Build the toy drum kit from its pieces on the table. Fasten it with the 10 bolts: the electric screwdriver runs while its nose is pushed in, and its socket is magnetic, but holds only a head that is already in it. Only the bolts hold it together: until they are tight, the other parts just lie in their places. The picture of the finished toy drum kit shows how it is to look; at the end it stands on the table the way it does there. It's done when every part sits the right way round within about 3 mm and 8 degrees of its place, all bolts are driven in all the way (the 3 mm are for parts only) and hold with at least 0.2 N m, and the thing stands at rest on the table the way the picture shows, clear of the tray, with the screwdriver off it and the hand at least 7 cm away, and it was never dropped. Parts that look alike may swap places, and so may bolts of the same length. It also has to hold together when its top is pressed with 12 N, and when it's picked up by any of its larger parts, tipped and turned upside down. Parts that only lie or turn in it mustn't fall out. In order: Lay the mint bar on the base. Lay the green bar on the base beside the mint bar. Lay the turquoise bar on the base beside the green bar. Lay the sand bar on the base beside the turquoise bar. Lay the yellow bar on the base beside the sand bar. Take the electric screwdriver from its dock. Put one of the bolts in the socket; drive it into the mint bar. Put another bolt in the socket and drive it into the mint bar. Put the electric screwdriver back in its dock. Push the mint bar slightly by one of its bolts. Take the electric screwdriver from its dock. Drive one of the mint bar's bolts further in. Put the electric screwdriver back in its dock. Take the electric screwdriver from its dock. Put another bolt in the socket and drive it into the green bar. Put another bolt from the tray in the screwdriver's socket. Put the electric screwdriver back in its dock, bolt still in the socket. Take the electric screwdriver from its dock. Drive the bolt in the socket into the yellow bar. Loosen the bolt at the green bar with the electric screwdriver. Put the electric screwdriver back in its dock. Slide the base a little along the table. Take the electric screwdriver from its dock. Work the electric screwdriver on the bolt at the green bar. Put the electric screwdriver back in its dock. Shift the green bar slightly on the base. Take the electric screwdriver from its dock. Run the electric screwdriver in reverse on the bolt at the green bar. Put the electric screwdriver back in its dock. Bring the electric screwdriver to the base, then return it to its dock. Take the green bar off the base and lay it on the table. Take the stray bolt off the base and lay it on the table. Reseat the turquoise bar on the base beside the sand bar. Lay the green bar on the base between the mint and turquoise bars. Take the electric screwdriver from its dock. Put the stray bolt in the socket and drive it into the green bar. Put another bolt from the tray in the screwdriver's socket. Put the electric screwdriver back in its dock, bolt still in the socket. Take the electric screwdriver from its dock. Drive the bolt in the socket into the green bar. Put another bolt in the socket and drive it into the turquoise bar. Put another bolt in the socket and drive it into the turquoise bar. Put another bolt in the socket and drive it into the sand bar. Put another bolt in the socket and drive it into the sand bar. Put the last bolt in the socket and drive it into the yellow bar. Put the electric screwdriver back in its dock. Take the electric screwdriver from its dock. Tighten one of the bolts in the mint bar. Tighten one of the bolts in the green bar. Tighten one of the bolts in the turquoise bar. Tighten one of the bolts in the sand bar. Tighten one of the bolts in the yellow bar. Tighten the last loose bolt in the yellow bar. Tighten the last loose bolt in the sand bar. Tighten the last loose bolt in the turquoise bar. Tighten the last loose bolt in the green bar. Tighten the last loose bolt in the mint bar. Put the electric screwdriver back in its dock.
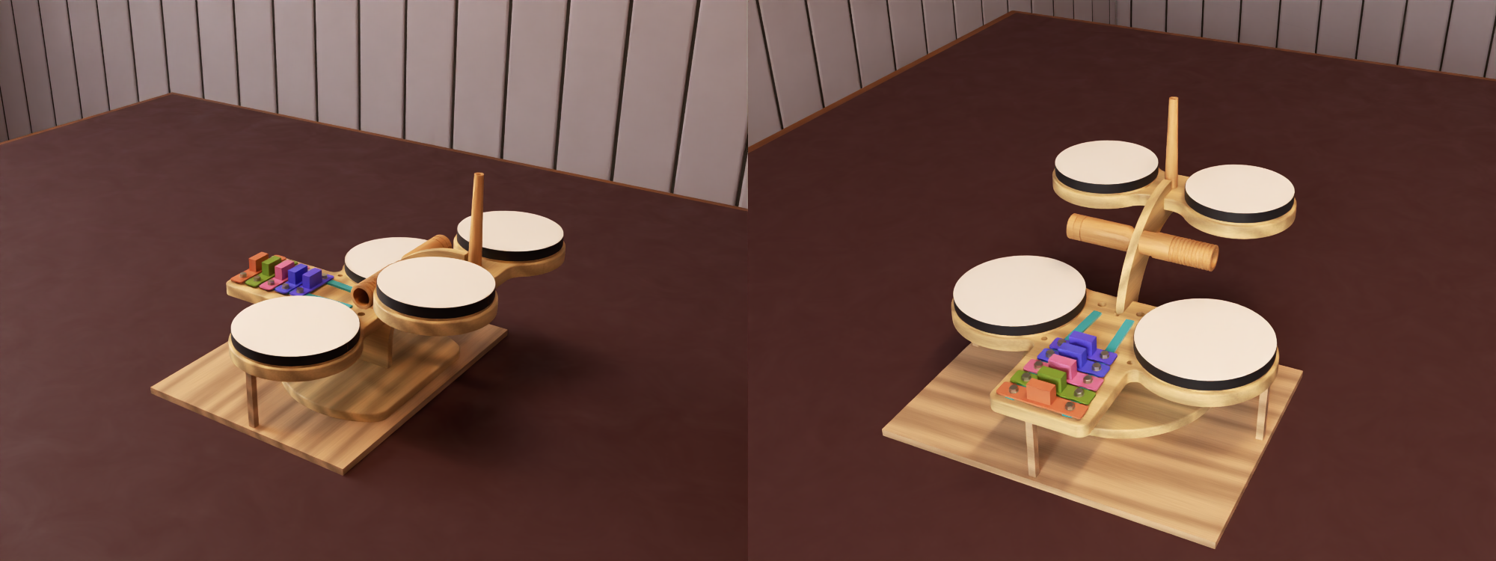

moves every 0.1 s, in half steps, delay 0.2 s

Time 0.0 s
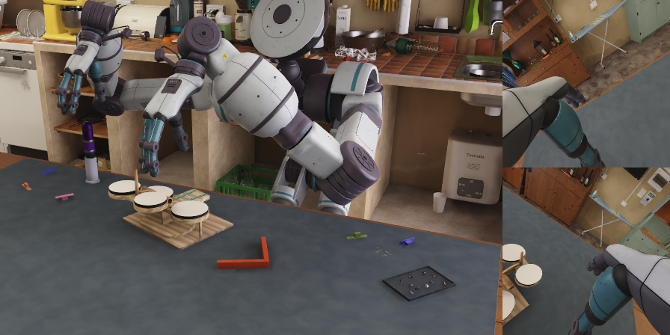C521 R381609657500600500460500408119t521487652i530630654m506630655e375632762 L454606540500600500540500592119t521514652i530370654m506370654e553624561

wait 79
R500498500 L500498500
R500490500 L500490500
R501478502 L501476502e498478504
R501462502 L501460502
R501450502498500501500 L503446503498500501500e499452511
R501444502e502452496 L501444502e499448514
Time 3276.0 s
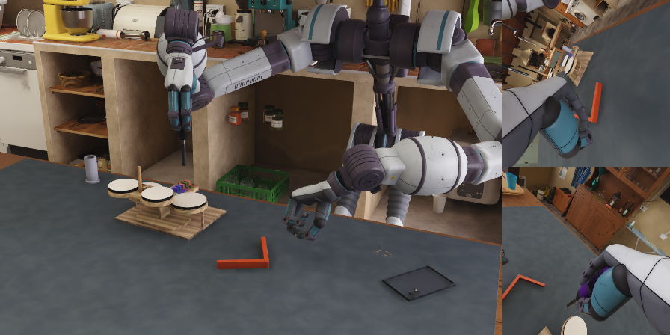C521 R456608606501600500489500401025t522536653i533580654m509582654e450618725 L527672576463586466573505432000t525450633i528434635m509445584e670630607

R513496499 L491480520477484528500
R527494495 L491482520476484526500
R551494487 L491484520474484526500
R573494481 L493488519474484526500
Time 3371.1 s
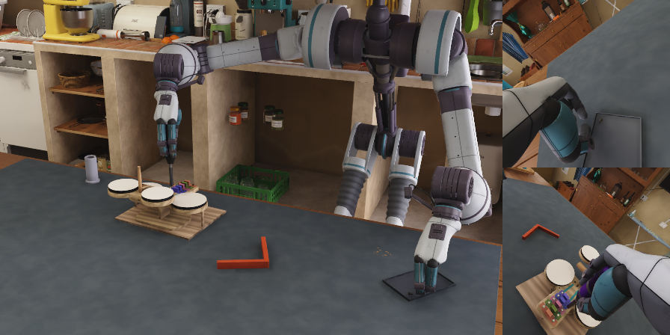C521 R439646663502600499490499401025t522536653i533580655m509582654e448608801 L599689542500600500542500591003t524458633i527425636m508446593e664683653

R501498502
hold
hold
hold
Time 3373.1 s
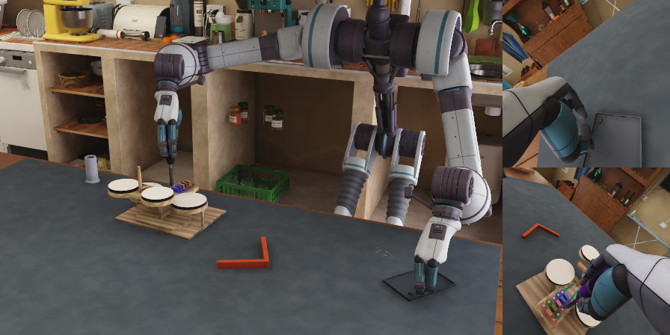C521 R439646663501600499490499401025t522536653i533580655m509582654e448607802 L599689542500600500542500591003t524458633i527425636m508446593e664683653

hold
R500498500499500498500t502524492
R503494501
R506494499
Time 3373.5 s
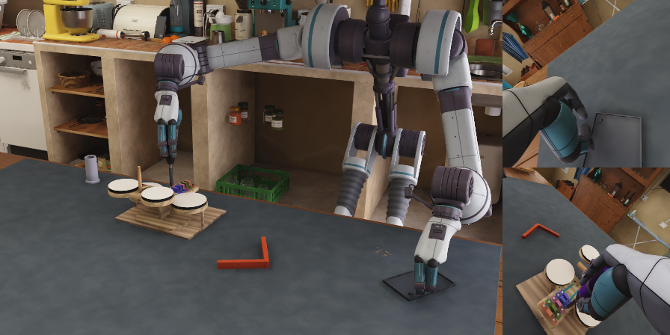C521 R439646663501600499490499401025t522536653i533580655m509582654e448607802 L599689542500600500542500591003t524458633i527425636m508446593e664683653

R510496496t501525492i498491497
R508498497
hold
hold
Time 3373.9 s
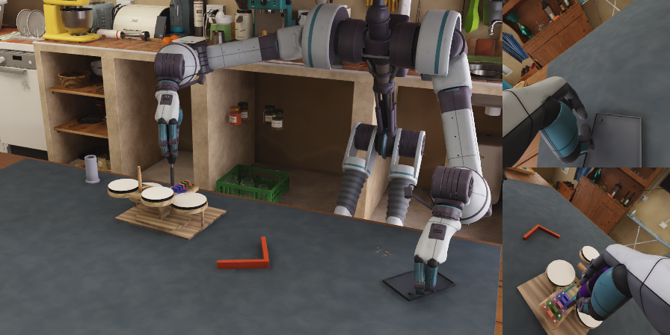C521 R441646662501600499490499401025t522536653i533580654m509582654e448608801 L599689542500600500542500591003t524458633i527425636m508446593e664683653

Rt501526491
Rm499484494
hold
Rt501527491
hold
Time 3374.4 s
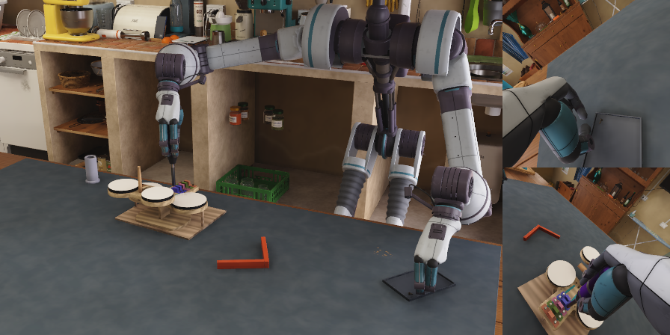C521 R441646662501600499490499401024t522536653i533580654m509582654e448608801 L599689542500600500542500591003t524458633i527425636m508446593e664683653

hold
Rt501526491
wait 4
R500498500
hold
hold
R500498500
hold
hold
R501498502
hold
R499498503
R498500501
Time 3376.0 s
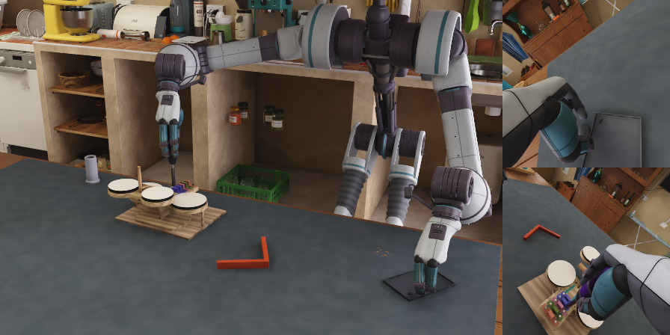C521 R441646662501600499490499401024t522536653i533580654m509582654e448608802 L599689542500600500542500591003t524458633i527425636m508446593e664683653

R497498499
R498498497
R500500496
hold
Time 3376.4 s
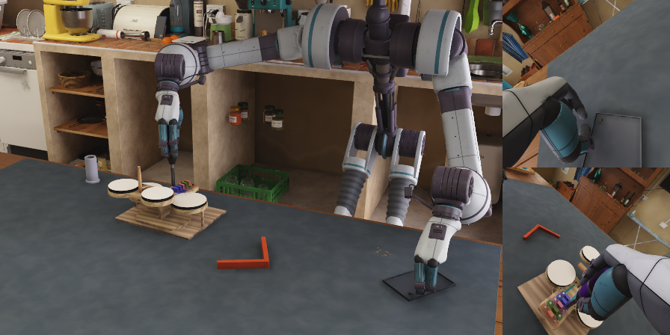C521 R440646662501600499490499401024t522536653i533580654m509582654e448608801 L599689542500600500542500591003t524458633i527425636m508446593e664683653

R503498498
R504496500m500484493
R506498501
R502500503
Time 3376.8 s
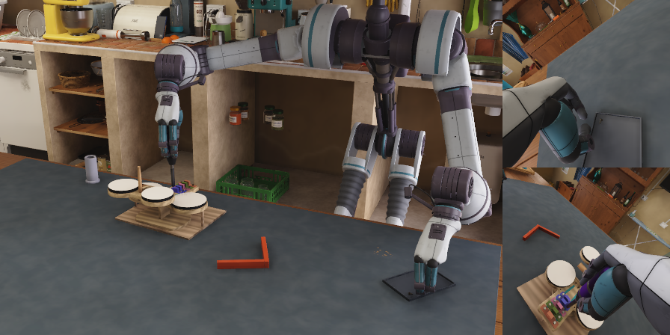C521 R440646662501600499490499401024t522536653i533580654m509582654e448609801 L599689542500600500542500591003t524458633i527425636m508446593e664683653

R502498503
R500498504
R499498503
R497498502
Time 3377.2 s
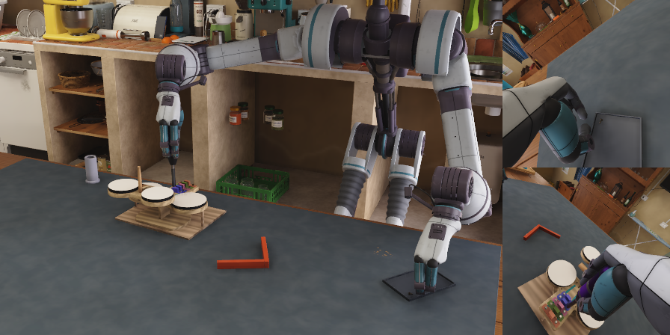C521 R441647662501600499490499401025t522536653i533580654m510582654e448608802 L599689542500600500542500591003t524458633i527425636m508446593e664683653

hold
R497498499
R498498497
R500498496
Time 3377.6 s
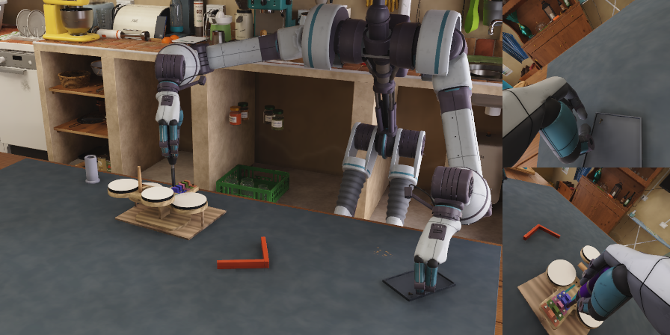C521 R440647662501600499490499401025t522536653i533580654m510582654e448607802 L599689542500600500542500591003t524458633i527425636m508446593e664683653

R502498496
hold
R503498501
R504498502
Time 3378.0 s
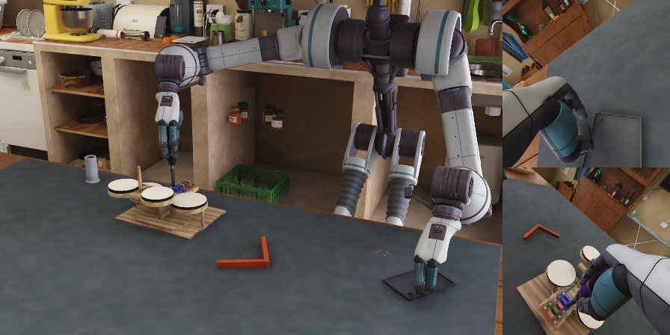C521 R440647662501600499490499401025t522536653i533580654m510582654e448609801 L599689542500600500542500591003t524458633i527425636m508446593e664683653

hold
R502498503
hold
R499498503
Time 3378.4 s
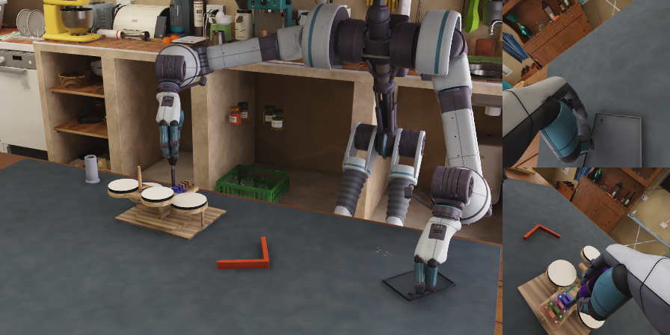C521 R441647662501600499490499401025t522536653i533580654m510582654e448608801 L599689542500600500542500591003t524458633i527425636m508446593e664683653

R498498501
R497500499
hold
hold
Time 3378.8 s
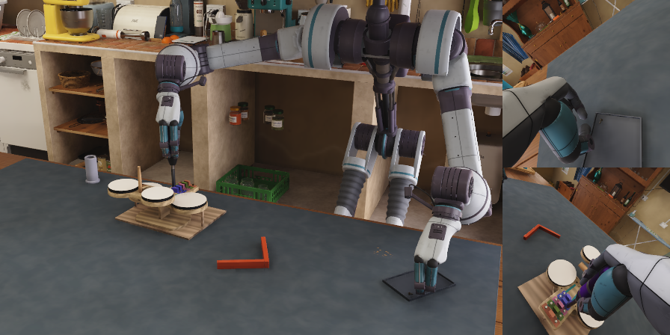C521 R441647662501600499490499401025t522536653i533580654m510582654e448608802 L599689542500600500542500591003t524458633i527425636m508446593e664683653

hold
hold
hold
hold
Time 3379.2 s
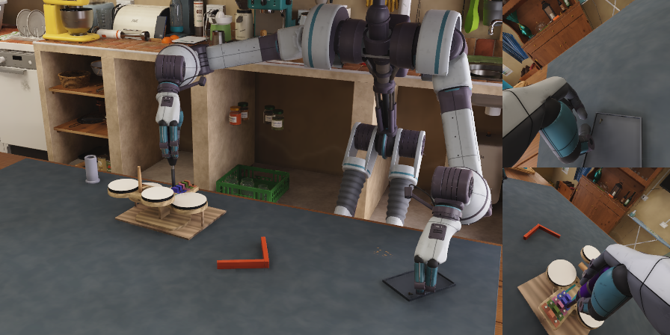C521 R440647662501600499490499401025t522536653i533580654m510582654e448608802 L599689542500600500542500591003t524458633i527425636m508446593e664683653

hold
hold
hold
hold
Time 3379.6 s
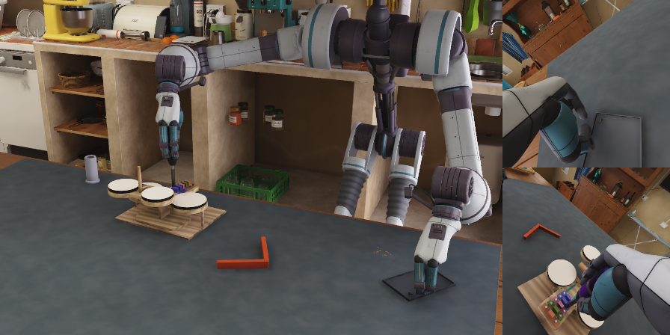C521 R440647662501600499490499401025t522536653i533580654m510582654e448608802 L599689542500600500542500591003t524458633i527425636m508446593e664683653

hold
hold
hold
hold
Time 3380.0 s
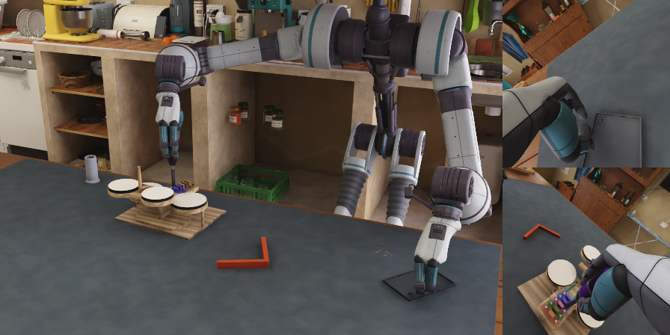C521 R440647662501600499490499401025t522536653i533580654m510582654e448608802 L599689542500600500542500591003t524458633i527425636m508446593e664683653

hold
hold
hold
R500498500
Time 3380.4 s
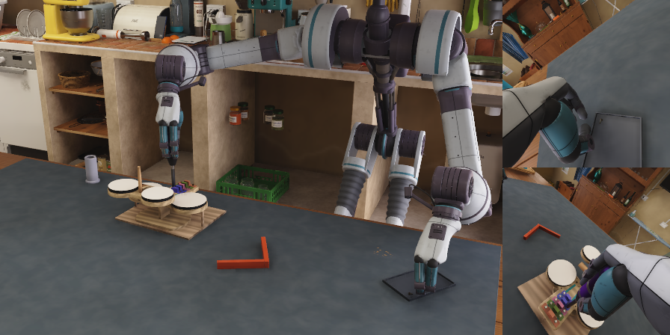C521 R440647662501600499490499401025t522536653i533580654m510582654e448608802 L599689542500600500542500591003t524458633i527425636m508446593e664683653

hold
R498498501
R497498499
hold
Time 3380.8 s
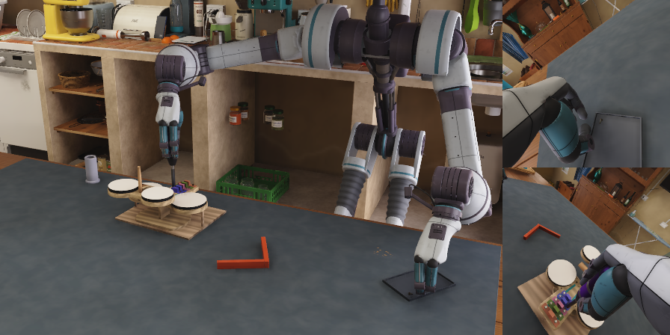C521 R440647662501600499490499401025t522536653i533580654m510582654e448608802 L599689542500600500542500591003t524458633i527425636m508446593e664683653

R501498497
R501498497
R503498498
hold
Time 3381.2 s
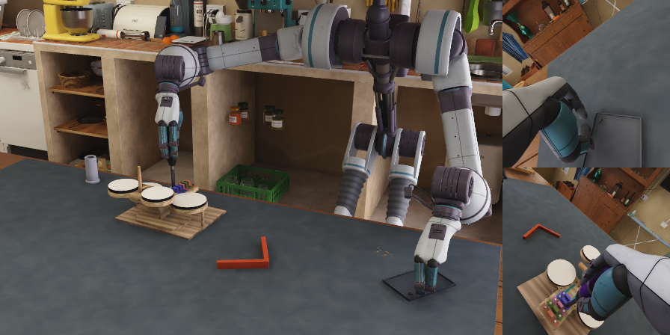C521 R440647662502600499490499401025t522536653i533580654m510582654e448609801 L599689542500600500542500591003t524458633i527425636m508446593e664683653

R504498500
R504498502
R502500503i499491498
R499498503
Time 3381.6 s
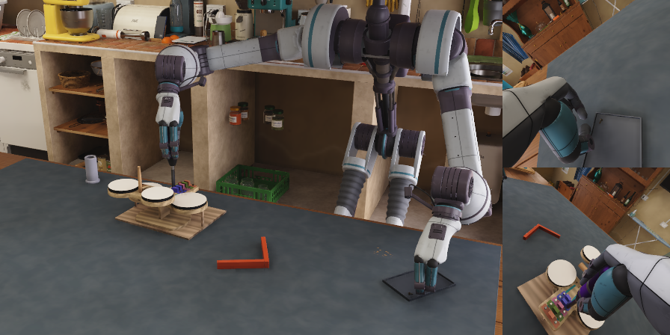C521 R441648662501600499490499401025t522536653i533580654m510582654e448608801 L599689542500600500542500591003t524458633i527425636m508446593e664683653

R498498504
R497500502
R497498499t500526491
hold
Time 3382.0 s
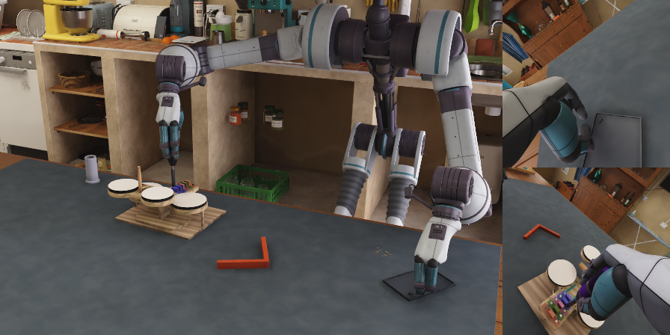C521 R440647662501600498490498401024t522536653i534580655m510582654e448608802 L599689542500600500542500591003t524458633i527425636m508446593e664683653

R499500498t500525492i498492498
hold
Rt501525492
hold
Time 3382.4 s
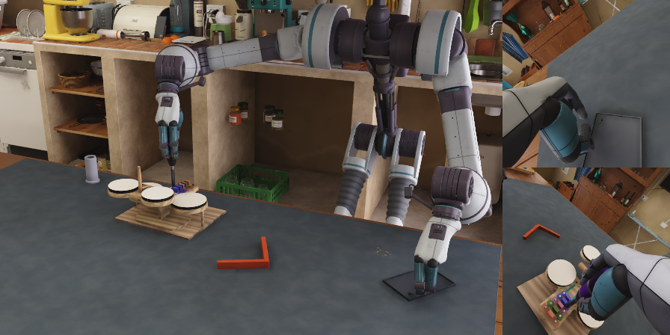C521 R440647662502600498490499401025t521536653i534580655m510582654e448608801 L599689542500600500542500591003t524458633i527425636m508446593e664683653

hold
hold
hold
hold
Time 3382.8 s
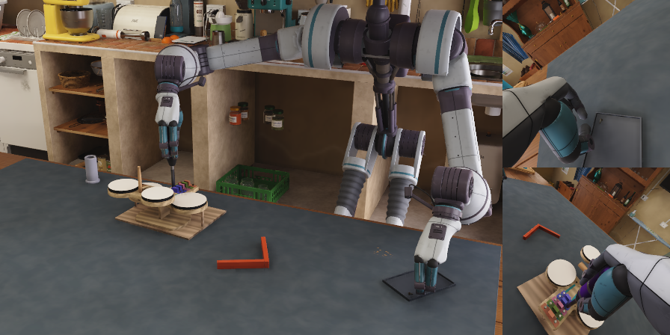C521 R440647662502600499490499401025t521536653i533580655m510582654e448608801 L599689542500600500542500591003t524458633i527425636m508446593e664683653

hold
hold
hold
hold
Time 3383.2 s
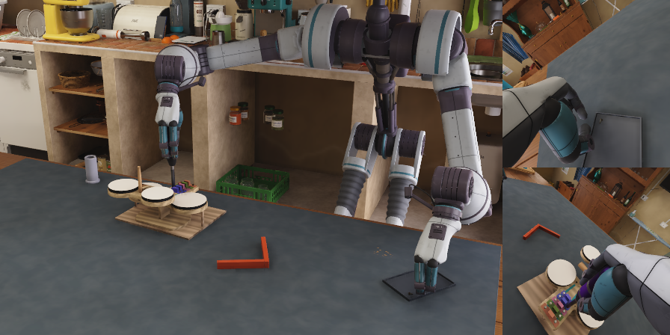C521 R440647662501600499490499401025t521536653i533580655m510582654e448608801 L599689542500600500542500591003t524458633i527425636m508446593e664683653

hold
hold
Rt502525492
hold
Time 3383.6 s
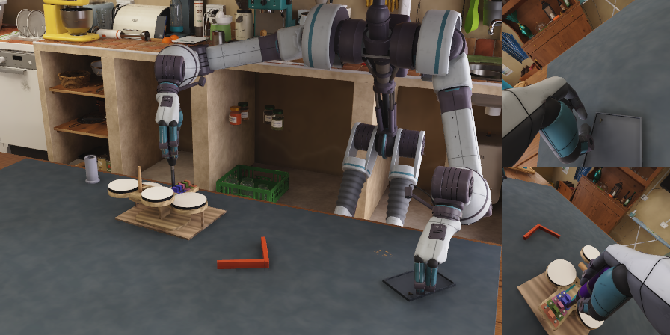C521 R440647662501600499490499401025t521536653i533580655m510582654e448608801 L599689542500600500542500591003t524458633i527425636m508446593e664683653

hold
hold
hold
hold
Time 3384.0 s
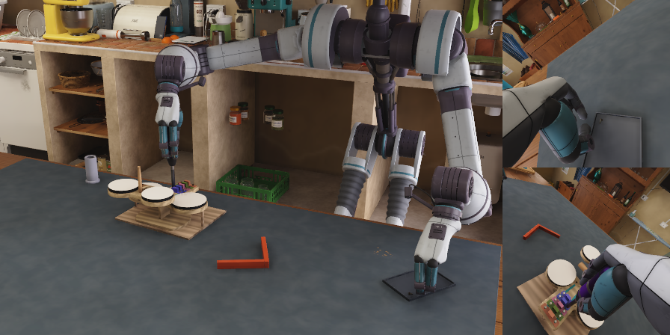C521 R440647662501600499490499401025t522536653i533580655m510582654e448608801 L599689542500600500542500591003t524458633i527425636m508446593e664683653

hold
hold
Rm498485494
hold
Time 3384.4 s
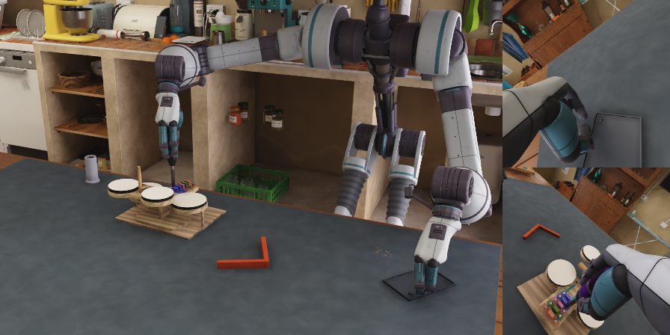C521 R440647662501600499490499401025t522536653i533580655m510582654e448608801 L599689542500600500542500591003t524458633i527425636m508446593e664683653

hold
Rm500484494
hold
hold
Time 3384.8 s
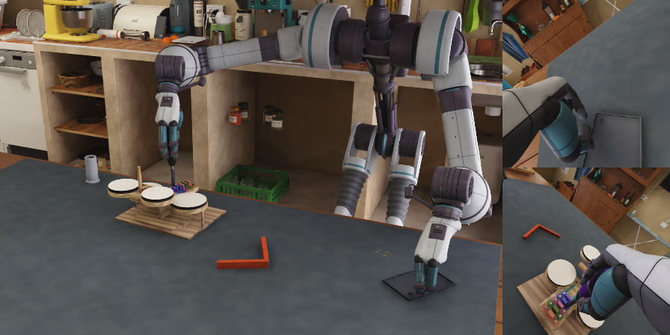C521 R440647662502600498490499401024t522537653i533580655m509582654e448608801 L599689542500600500542500591003t524458633i527425636m508446593e664683653

hold
hold
Rt501524492
hold
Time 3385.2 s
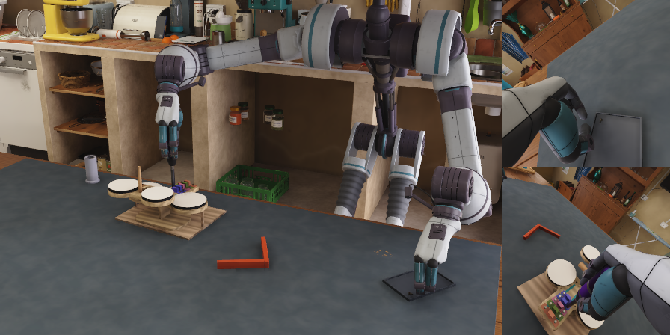C521 R440647662501600498490499401025t522536653i533580655m509582654e448608801 L599689542500600500542500591003t524458633i527425636m508446593e664683653

hold
hold
hold
hold
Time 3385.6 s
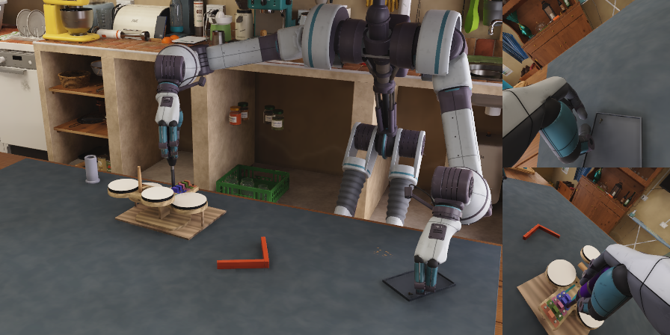C521 R440647662501600498490499401025t522536653i533580655m509582654e448608801 L599689542500600500542500591003t524458633i527425636m508446593e664683653

hold
hold
hold
hold
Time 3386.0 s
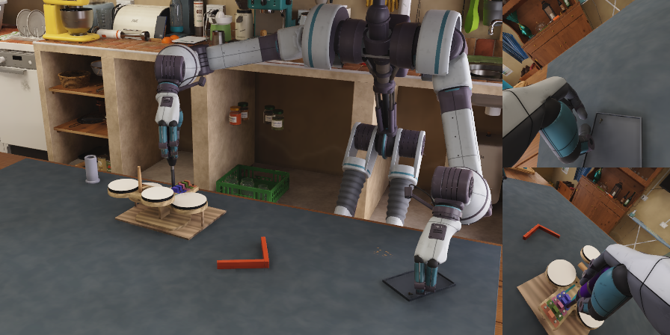C521 R440647662501600498490499401025t522536653i533580655m509582654e448608801 L599689542500600500542500591003t524458633i527425636m508446593e664683653

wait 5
Rm499485494
hold
hold
hold
Rm500484494
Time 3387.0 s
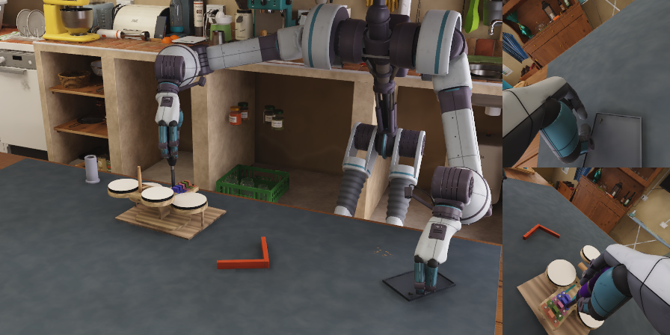C521 R440647662501600498490499401024t522537653i533580655m508582654e448608801 L599689542500600500542500591003t524458633i527425636m508446593e664683653

hold
hold
Rt500524492
hold
hold
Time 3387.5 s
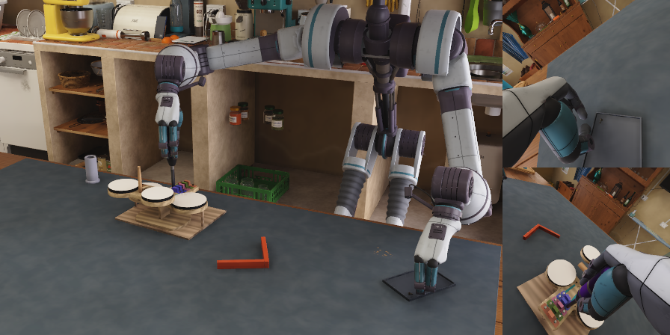C521 R440647662501600498490499401025t522536653i533580655m509582654e448608801 L599689542500600500542500591003t524458633i527425636m508446593e664683653

hold
hold
hold
hold
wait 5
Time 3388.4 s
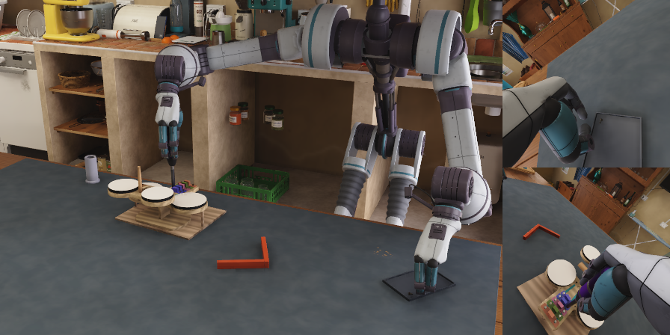C521 R440647662501600498490499401025t521536653i533580655m509582654e448608801 L599689542500600500542500591003t524458633i527425636m508446593e664683653

hold
hold
hold
hold
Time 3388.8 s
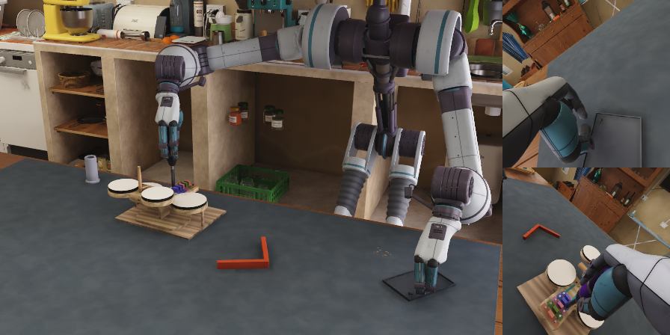C521 R440647662501600498490499401025t521536653i533580655m509582654e448608801 L599689542500600500542500591003t524458633i527425636m508446593e664683653

hold
hold
hold
hold
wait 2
